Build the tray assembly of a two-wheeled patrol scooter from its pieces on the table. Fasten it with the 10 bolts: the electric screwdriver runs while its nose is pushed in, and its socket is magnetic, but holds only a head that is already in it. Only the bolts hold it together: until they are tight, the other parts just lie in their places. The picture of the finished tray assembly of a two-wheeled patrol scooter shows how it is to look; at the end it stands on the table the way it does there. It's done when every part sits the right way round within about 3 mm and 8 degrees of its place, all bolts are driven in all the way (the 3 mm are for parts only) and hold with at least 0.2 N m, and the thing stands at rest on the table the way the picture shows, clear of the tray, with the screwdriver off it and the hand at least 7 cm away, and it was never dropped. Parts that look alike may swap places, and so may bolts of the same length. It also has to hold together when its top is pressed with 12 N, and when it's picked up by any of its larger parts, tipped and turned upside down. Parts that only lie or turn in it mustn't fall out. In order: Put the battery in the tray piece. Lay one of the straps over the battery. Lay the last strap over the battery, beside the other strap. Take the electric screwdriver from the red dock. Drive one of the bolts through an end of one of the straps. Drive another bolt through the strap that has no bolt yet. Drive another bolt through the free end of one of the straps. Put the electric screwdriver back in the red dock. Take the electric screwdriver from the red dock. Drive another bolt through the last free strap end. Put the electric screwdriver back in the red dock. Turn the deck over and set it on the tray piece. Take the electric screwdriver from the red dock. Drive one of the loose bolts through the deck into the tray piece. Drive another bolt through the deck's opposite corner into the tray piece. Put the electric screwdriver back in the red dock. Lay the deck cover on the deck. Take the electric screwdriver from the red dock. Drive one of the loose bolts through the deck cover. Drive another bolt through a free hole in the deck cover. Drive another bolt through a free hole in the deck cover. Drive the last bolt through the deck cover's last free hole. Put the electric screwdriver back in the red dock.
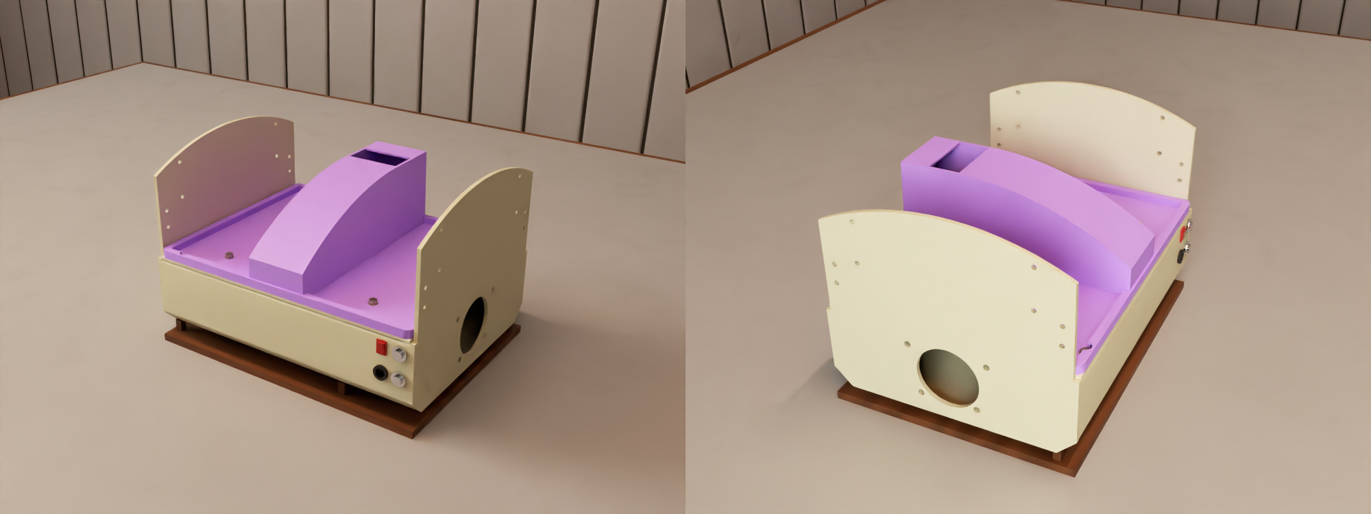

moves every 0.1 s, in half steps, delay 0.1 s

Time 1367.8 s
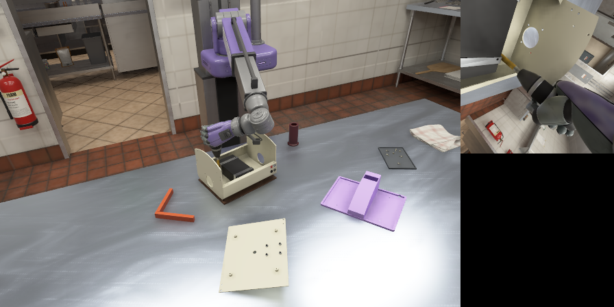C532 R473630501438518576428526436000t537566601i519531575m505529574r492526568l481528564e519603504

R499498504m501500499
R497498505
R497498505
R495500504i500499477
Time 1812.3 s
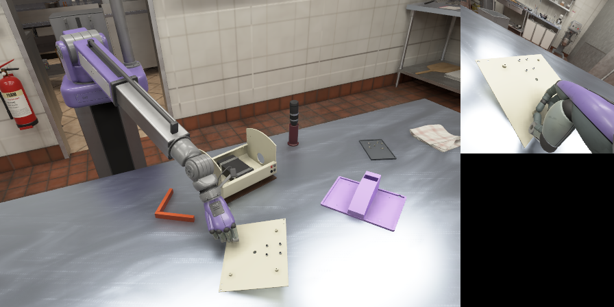C532 R495670415522597504525499403000t517538603i519555603m507534580r492530572l483531564e457615457

Rm500501503r500501502
Rt499500500i500499500m500501503l500500503
Ri500500501r500500501
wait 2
Rt500499500i499503500m500501501r500500501l500501501
hold
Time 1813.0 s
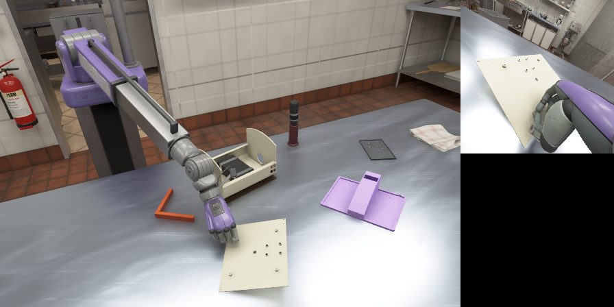C532 R495670415522597504525499403000t517538603i519556603m507535584r492531576l482531568e457615457

R501502502i500501500m499501502r499501502l500501502
Ri500502501
R498500501
Rt501500501m500500501
hold
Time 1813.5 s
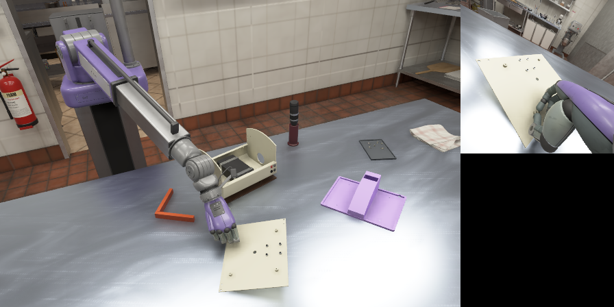C532 R495671415522597504525499403000t517537604i519559604m506536587r491532578l482532570e457616457

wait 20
Rt501500500
hold
hold
Rt500501499
hold
hold
hold
hold
hold
Rt500502500i500500499
Ri499500499
hold
hold
Rt499502499
hold
hold
hold
hold
Ri500500501
Rt500501500
hold
hold
Rt501501499
hold
hold
hold
hold
hold
hold
Rt500502500
hold
hold
hold
hold
hold
hold
hold
hold
hold
hold
hold
hold
hold
Rt501501499
hold
hold
hold
Rt501502499
hold
hold
hold
hold
Rt500501500i500499500
Ri501496499
R501498502t500500501i501495498
Rt500501500i500499499
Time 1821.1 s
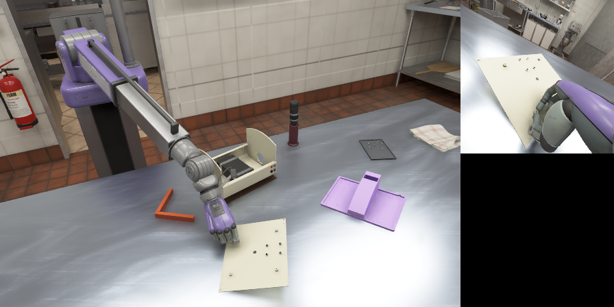C532 R496671415522597504525499403000t517536604i519557604m506536587r491532578l482532570e457616457

R501500502t500505498i500497498m500499498r500499498l501500499
Rt501505497m500499496r501499496l501499497
Rm500498496
Rm500499496r500499496l501499497
Rt501505498m500499497r500499496
hold
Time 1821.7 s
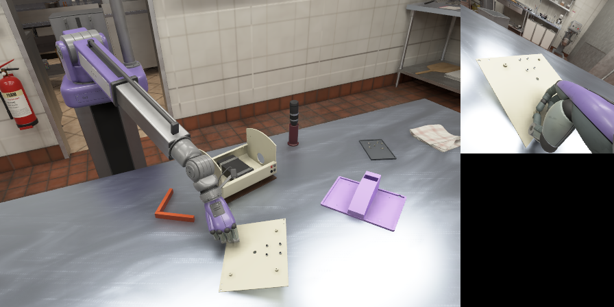C532 R496671416522597504525499403000t517537604i519557603m506534581r492530573l482531566e457616457

hold
Rm500500499
hold
hold
Rt501505497
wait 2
R497500499500498500500
hold
R492500496500496500500
